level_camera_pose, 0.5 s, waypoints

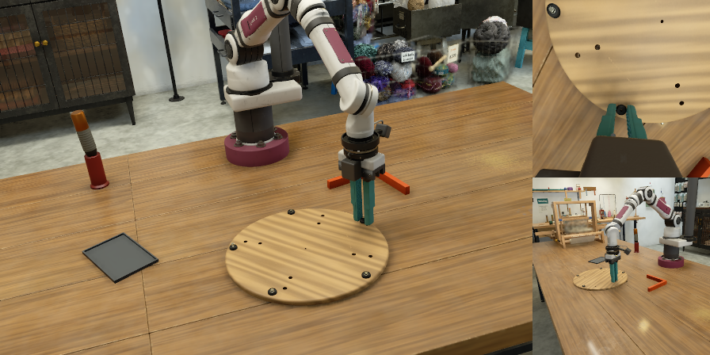R 131 595 985, 1 100 0, -70 0 72, 15. Camera 634, -5 45 89, 99 10 0
R533649496501600500430500572015

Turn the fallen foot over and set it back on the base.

R533650497501600500430500572012
